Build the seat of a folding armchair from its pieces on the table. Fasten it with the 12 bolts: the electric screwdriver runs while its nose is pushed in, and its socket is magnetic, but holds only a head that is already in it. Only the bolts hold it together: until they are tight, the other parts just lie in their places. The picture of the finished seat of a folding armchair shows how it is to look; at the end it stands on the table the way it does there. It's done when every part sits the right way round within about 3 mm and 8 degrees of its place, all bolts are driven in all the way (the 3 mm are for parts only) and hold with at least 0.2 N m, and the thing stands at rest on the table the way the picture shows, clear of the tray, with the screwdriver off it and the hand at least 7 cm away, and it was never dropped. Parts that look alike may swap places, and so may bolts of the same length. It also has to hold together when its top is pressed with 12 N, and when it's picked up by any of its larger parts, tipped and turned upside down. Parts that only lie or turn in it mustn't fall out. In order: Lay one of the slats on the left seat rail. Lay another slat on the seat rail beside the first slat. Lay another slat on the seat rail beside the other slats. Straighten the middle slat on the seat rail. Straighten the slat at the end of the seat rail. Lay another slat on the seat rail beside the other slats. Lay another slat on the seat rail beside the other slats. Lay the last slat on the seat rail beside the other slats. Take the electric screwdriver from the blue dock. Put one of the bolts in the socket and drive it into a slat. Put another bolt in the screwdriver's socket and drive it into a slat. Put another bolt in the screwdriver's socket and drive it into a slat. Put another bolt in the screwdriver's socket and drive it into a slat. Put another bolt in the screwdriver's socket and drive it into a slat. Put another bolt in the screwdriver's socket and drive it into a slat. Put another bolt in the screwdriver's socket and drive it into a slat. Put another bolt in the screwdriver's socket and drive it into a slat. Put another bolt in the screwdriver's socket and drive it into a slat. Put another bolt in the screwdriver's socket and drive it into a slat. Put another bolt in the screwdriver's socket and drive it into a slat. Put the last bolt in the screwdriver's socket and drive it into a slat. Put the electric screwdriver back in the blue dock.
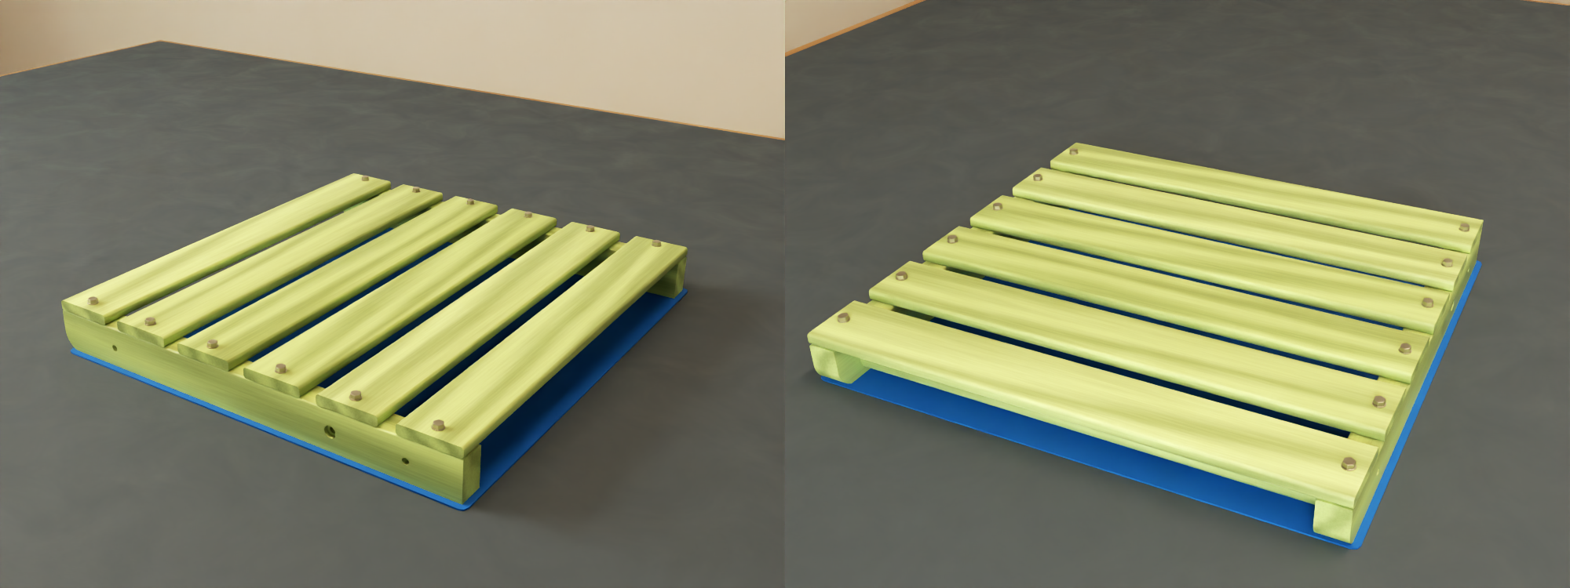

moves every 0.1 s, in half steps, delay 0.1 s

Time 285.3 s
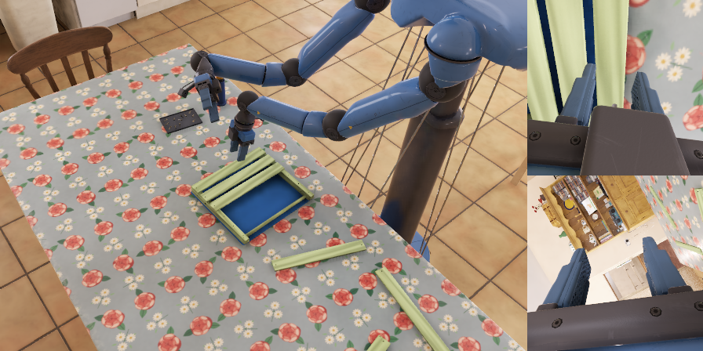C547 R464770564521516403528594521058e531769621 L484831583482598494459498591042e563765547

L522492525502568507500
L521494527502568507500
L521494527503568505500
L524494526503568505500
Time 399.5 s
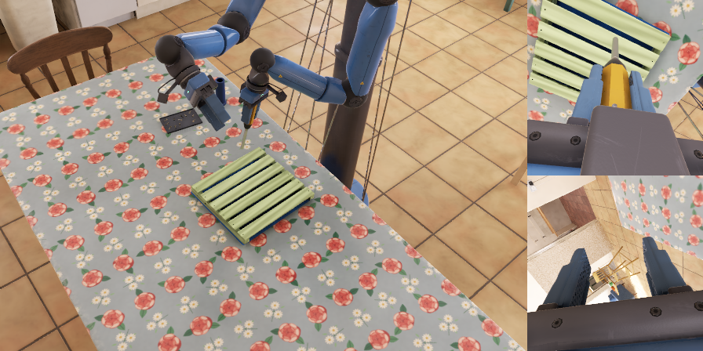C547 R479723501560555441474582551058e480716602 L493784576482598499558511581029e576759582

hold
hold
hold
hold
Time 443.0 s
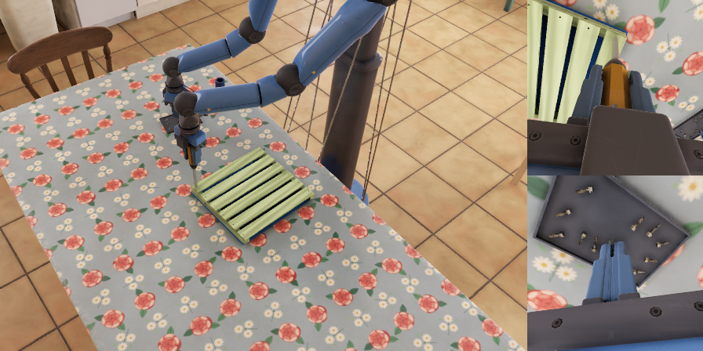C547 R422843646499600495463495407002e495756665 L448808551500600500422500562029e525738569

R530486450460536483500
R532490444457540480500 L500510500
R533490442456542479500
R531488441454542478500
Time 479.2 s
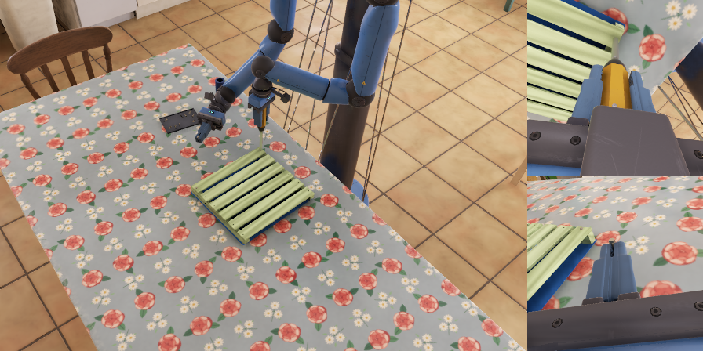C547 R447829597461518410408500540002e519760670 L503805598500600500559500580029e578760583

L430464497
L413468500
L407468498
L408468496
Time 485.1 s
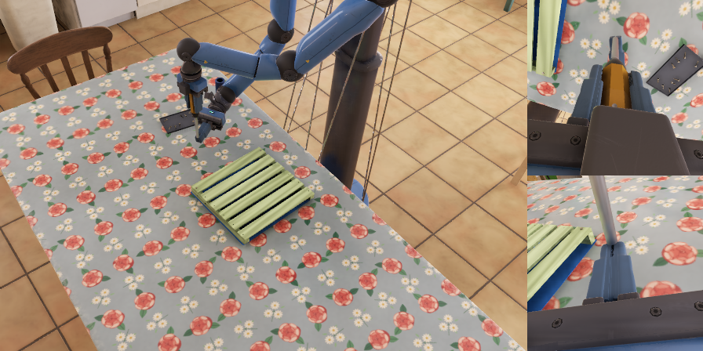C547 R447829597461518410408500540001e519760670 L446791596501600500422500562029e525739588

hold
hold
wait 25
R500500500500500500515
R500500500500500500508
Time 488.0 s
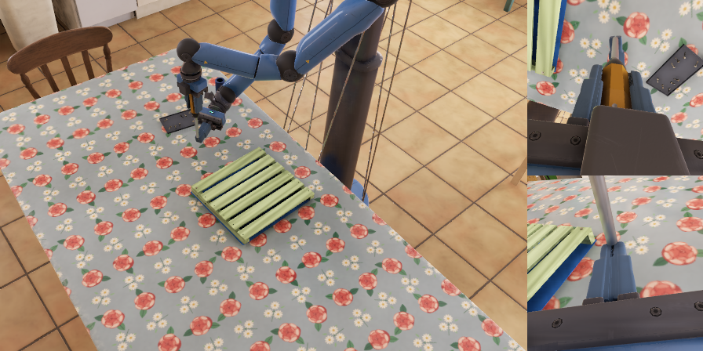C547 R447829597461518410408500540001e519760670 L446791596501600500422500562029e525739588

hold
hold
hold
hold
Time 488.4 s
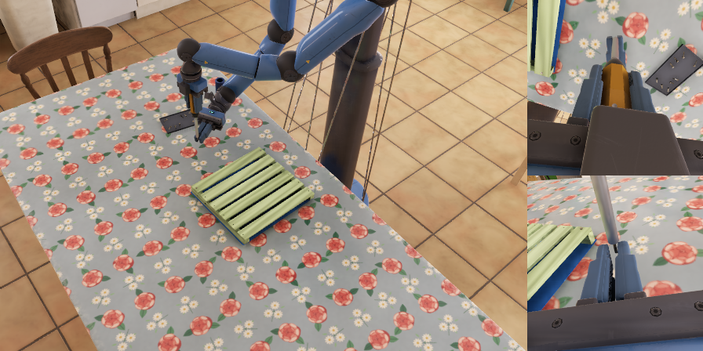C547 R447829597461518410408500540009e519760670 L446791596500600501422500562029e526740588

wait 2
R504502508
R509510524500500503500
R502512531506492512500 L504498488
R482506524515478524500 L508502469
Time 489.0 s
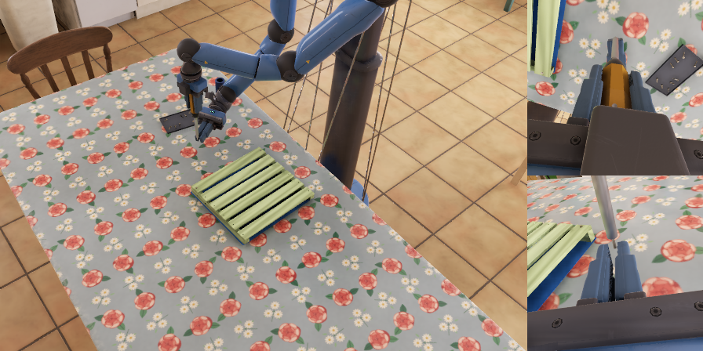C547 R448831600461518410408498539009e519760670 L446791596500600501422500562029e526740588

R465502516522466534500 L512508444
R456504515526460542500 L513512422
R454506515528458543500 L514512408
R455506516528458543500 L516514405
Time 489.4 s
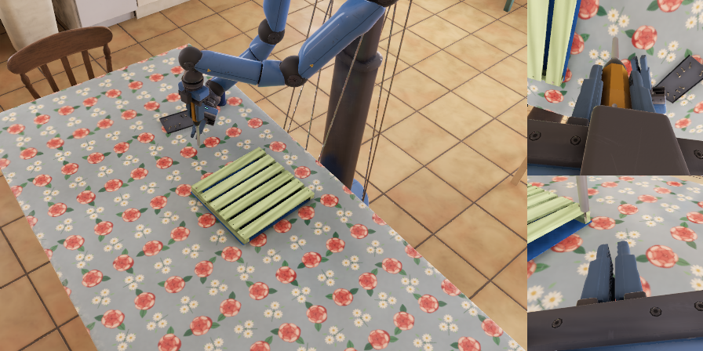C547 R440831604479525405406468512009e504758668 L449793582500600501422499562029e529742581

R460504520528458543500 L518514406
R462506524526458545500 L519512407
R462506527526460545500 L521514408
R464506528528460543500 L521516408
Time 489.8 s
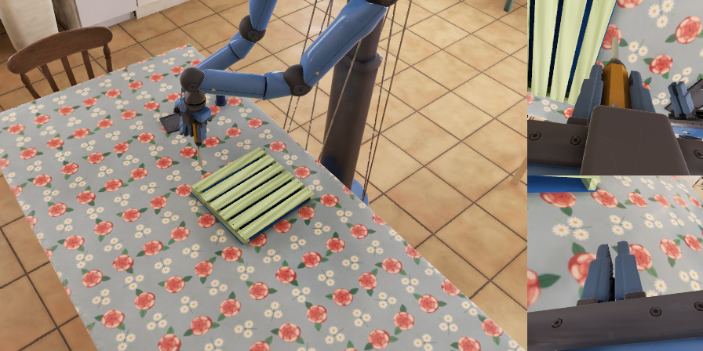C547 R431833609498540409424440475009e489755667 L453797561500600501422499562029e532744573

R464506528528460543500 L519514414
R462506531528458543500 L516512425
R464506535528458543500 L511512446
R467508538528460543500 L508512473
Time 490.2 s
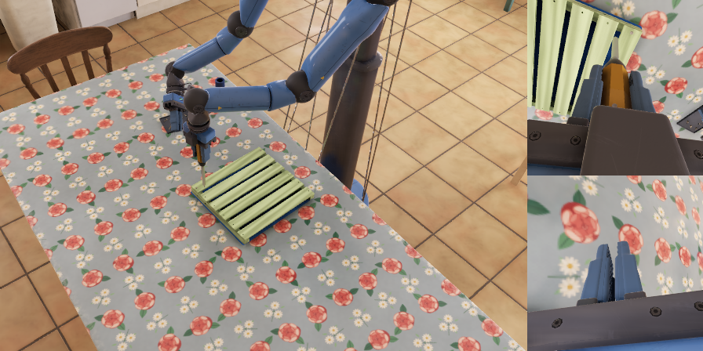C547 R422834616509560420460429442009e481751667 L457801543500600501422500562029e533743567

R471508538526460545500 L503508492
R474506538526460545500 L500504500
R477508540526460542500 L499500502
R477508540526460542500
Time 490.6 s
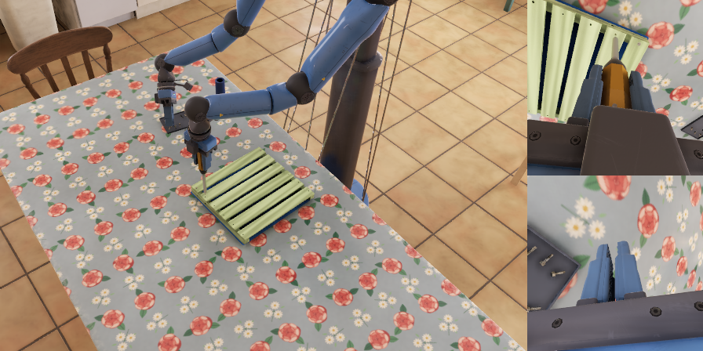C547 R416836625508578437505437423009e481751667 L457803541500600500422500562029e533743566

R476506539526460545500 L500500500
R477506540526460545500
R482506541528460543500
R483504542528460543500 L500498500
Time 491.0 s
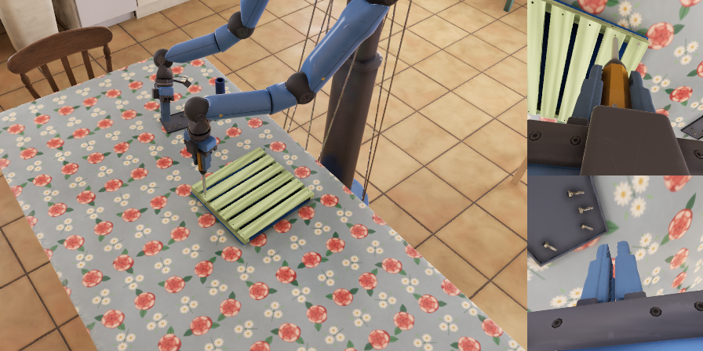C547 R411837634496589455548462421009e487754667 L457803541500600501422500562029e533743566

R484504541526462542500
R485508536523464540500
R488514526517474528500
R494522515509488514500
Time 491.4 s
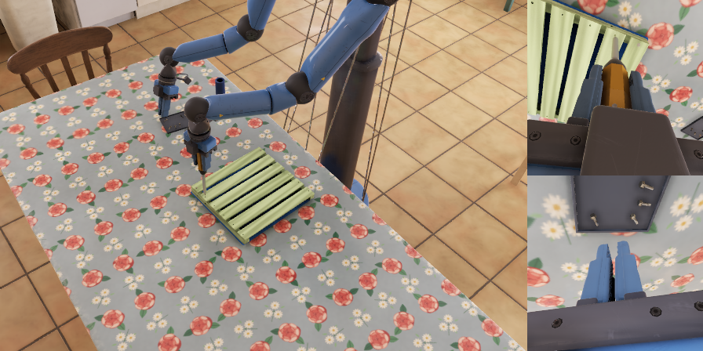C547 R407839642479593469575495435009e493756667 L457804541500600500422500562029e532743566

R498520506504496505500
hold
R500500500
hold
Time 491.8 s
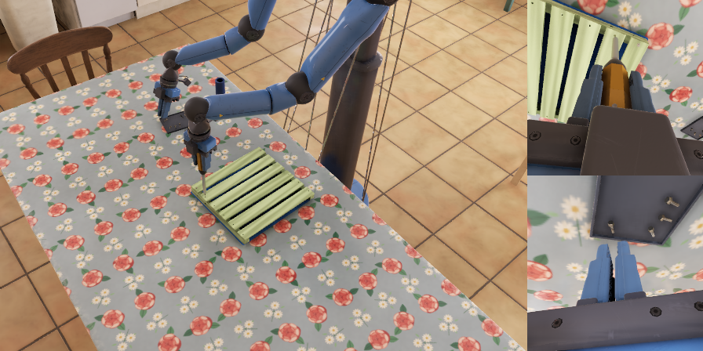C547 R406842643477593471578500437009e493756667 L457804541500600500422500562029e532743566

hold
hold
hold
hold
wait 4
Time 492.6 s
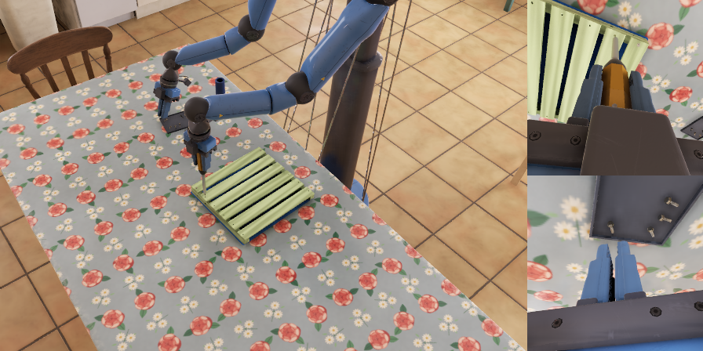C547 R407842643477593471578500437009e493756667 L457804541500600500422500562029e532743566

hold
hold
hold
hold
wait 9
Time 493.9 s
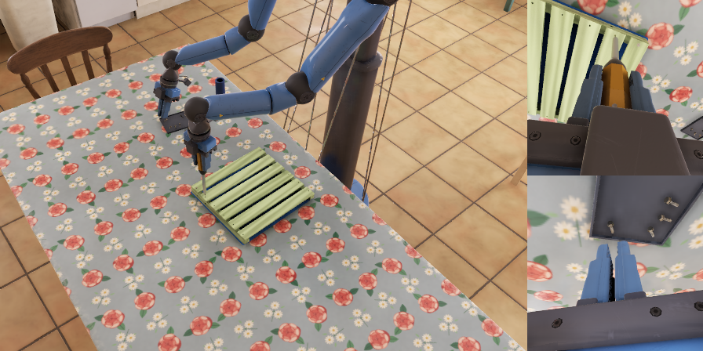C547 R407842643477593471578500437009e493756667 L457804541500600500422500562029e532743566

hold
hold
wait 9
R502500501
R502510501 L500500500
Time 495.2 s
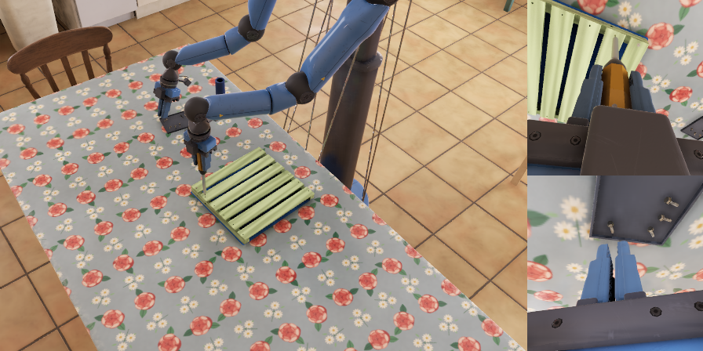C547 R407842643477593471578500437009e493756667 L457804541500600500422500562029e532743566

R502520501 L501504498
R502520501 L501504498
R500518500 L500504500
R500512500 L500504500
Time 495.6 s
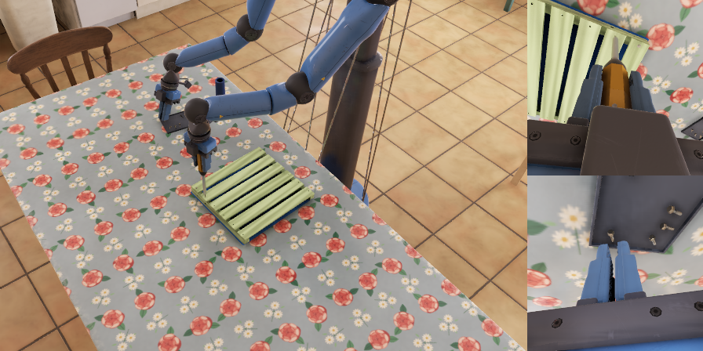C547 R407846643477593471578499437009e491755667 L457805541500600500422500562029e532743566

R500508500 L500504500
R500506500 L501504498
R500504500 L500504500
R500504500 L501500498
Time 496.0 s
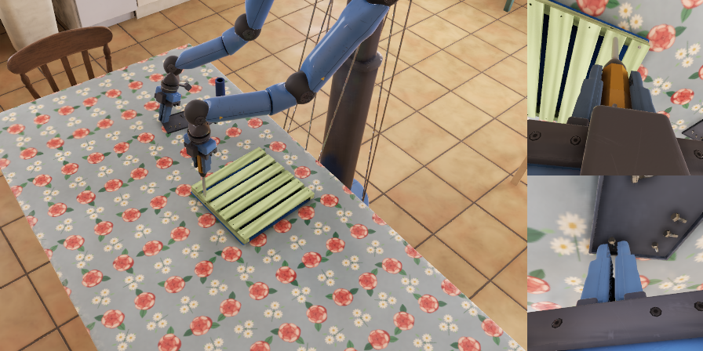C547 R407848643477593471578500437009e489755667 L457806540500600501422500562029e532743566

R500502500500500503491 L503498500
L502498501
R503502500 L499498504
L499498502
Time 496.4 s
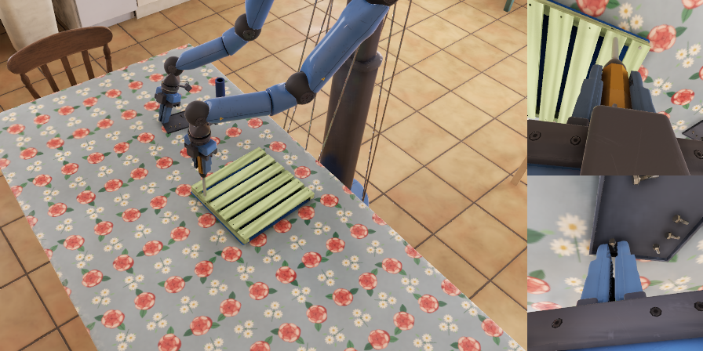C547 R407849643476593471578501437008e490755667 L457807540500600501422500562029e532743566

L498498499
L500498497
R500500500 L503498500
R503494502 L503498502
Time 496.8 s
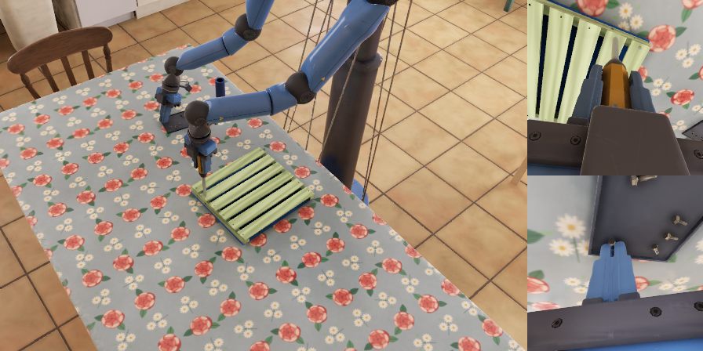C547 R407849643476593471578501437002e490755667 L457807540500600501422500562029e532743566

R506486505 L499498504498500499500
R513486510
R518494513 L498496499
R516506512 L500498497
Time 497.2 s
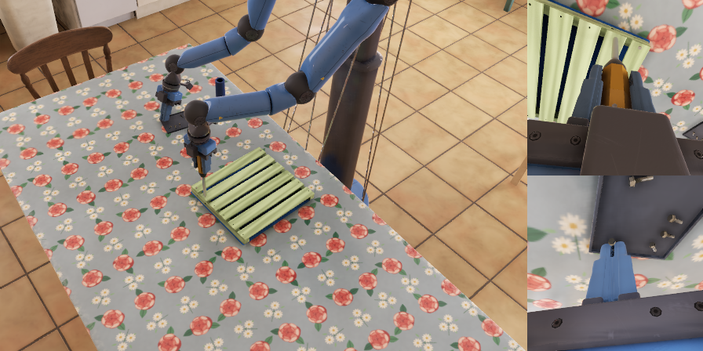C547 R409847645476593471578501437002e494756668 L457807541501600500422501562029e532743566

R507514508500500500514
R504512505500500500508 L502500501
R500504503500500500500
hold
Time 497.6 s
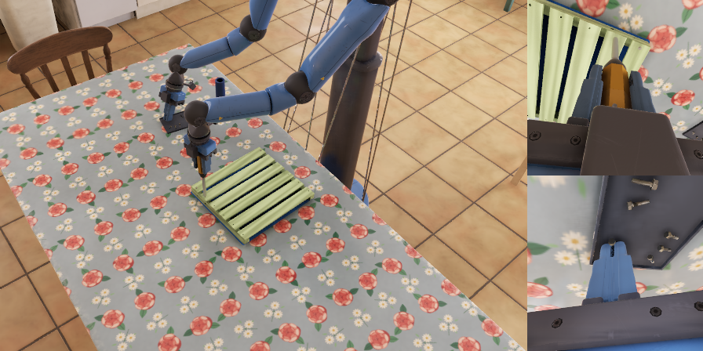C547 R410849646476593471578501437011e494756668 L457807541500600500422500562029e532743566

hold
hold
hold
hold
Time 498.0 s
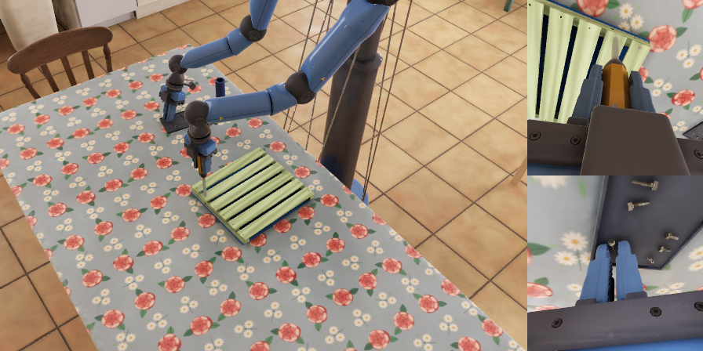C547 R411849646476593471578500437010e494756668 L457807541500600500422500562029e532743566

R499500502501500498500
R500502500506500495500
R498502499512500491500
R500504500518498486500
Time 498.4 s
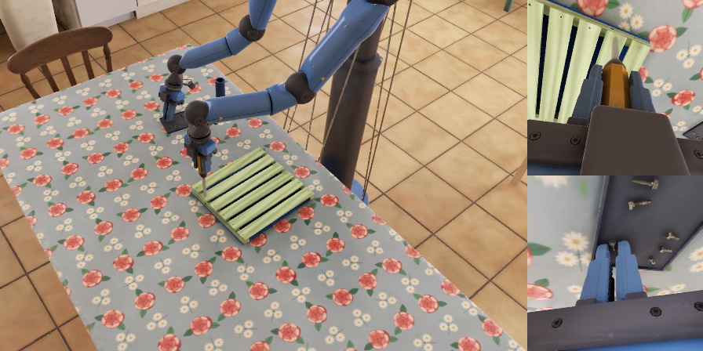C547 R410849646480595475578500437010e492756667 L457807541500600500422500562029e532743566

R502504501523500482500
R502504501524500481500
R500504500523500480500
R500502500518500486500
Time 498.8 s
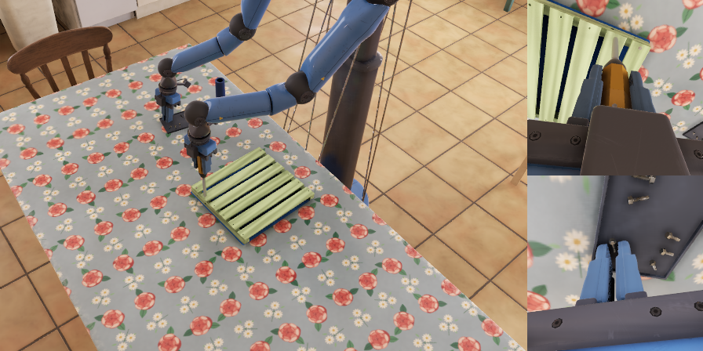C547 R410850646494600492578500437010e482752663 L457807541500600500422500562029e532743566

R502500501512500491500
R502500501506500495500
R500502500
hold
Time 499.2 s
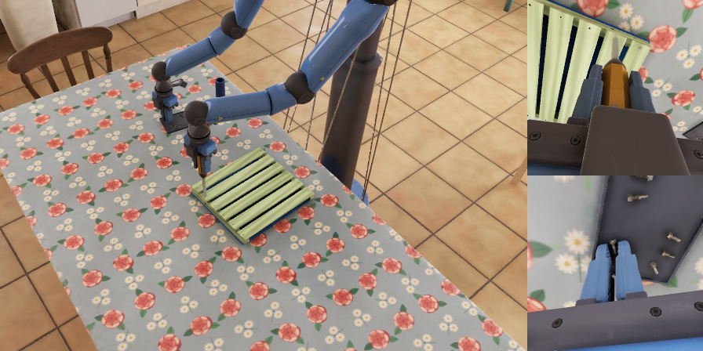C547 R410850646499600498578500437010e478749661 L457807541500600500422500562029e532743566

R500502500
hold
R500502500500500500490
hold
R500502500499500502500
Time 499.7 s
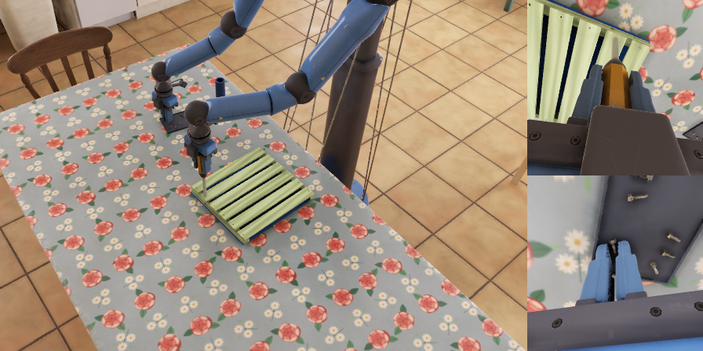C547 R410850646499600499578500437010e477749661 L457807541500600500422500562029e532743566

hold
hold
hold
hold
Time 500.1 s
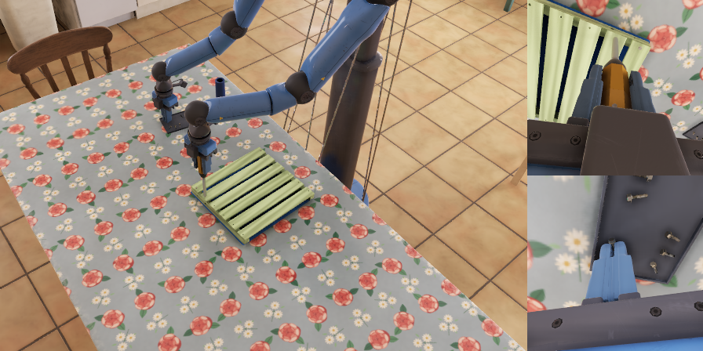C547 R410850646498600498578500437002e478749661 L457807541500600500422500562029e532743566

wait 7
R502500501
R500484500 L500500500
R502464497498504496500 L500504500
R511456488493514490500 L502508501
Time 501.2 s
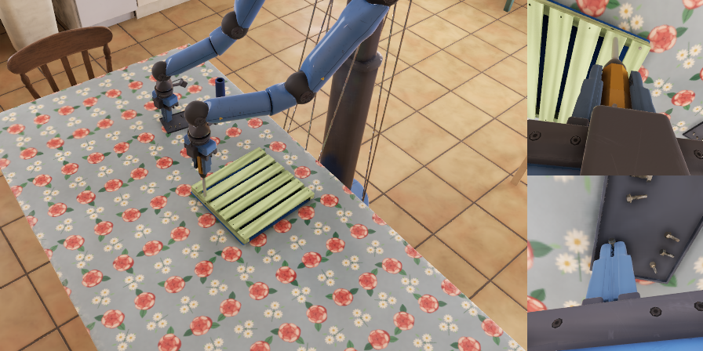C547 R410847646498600498578500437002e480751662 L457807541501600500422500562029e532742566

R523462480487526480500 L503512500
R530476470483538470500 L503512500
R533488462479546464500
R537492460478548463500
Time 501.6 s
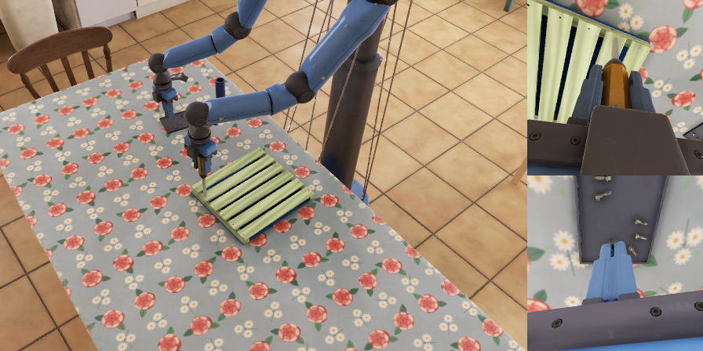C547 R416840641513598486559481422002e478750662 L457808541500600500422500562029e532742566

R538492459476550462500
R537490458476550462500 L502510501
R535490456478550463500
R533488460478550463500
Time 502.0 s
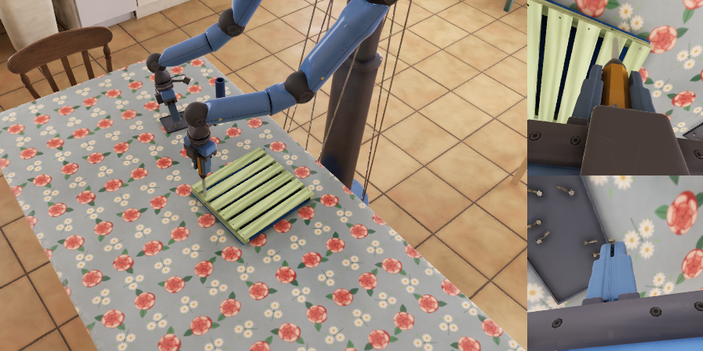C547 R424839632530587461518455413002e475748664 L457808541501600500422500562029e531742566

R533488462476550462500
R532488461476550462500
R529488462476550462500
R526488462478548463500
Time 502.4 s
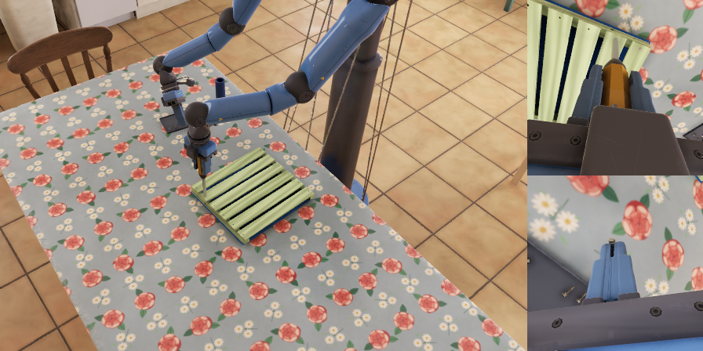C547 R431837624532571438476443422002e476749666 L457808541500600500422500562029e532742566

R528488463478548463500
R526486462478550463500
R525486464478550463500
R524486465478550463500
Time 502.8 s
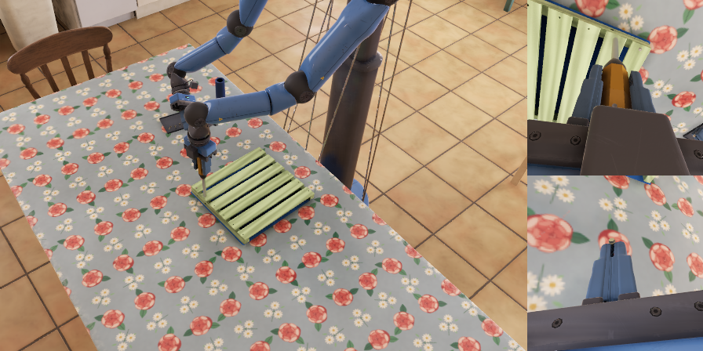C547 R437834615520548415430446453002e488754668 L457808541501600500422500562029e532742566

R524488465478550463500 L501510498
R524490465476550465500
R522490467476550465500
R521490468478550463500
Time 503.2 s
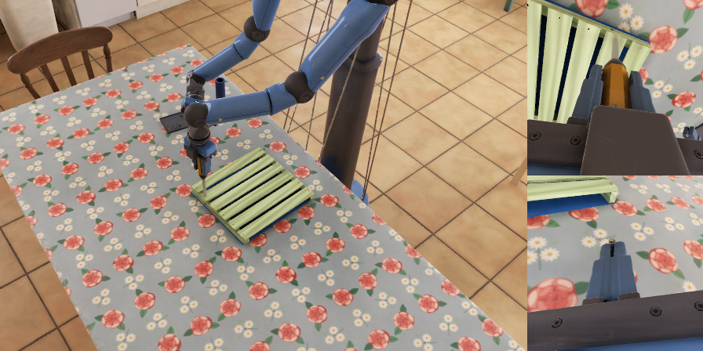C547 R443831607495530405407465493002e504758668 L457809541501600500422500562029e531742566

R518492469478550463500 L502510501
R519492472478546466500
R515492476482540471500
R507496480489526482500
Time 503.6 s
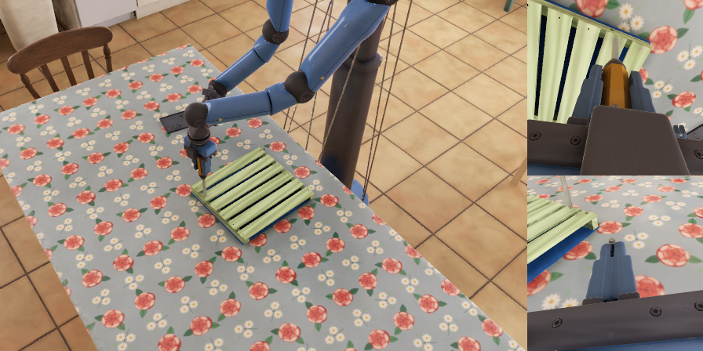C547 R446829602471520406405490528002e516760669 L457809541501600500422500562029e531742566

R500500480496512492500
R496502485498504499500 L501510498
R496502492
R499500494500500500500 L501510498
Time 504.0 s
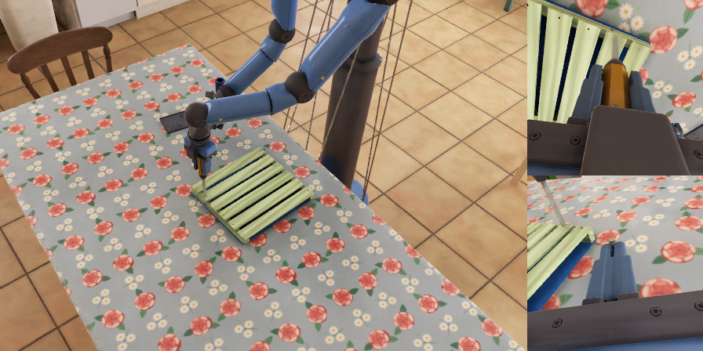C547 R447829598460517410409500540002e520760670 L457809541501600500422500562029e531742565

R501500496 L503510500
R500502497
hold
hold
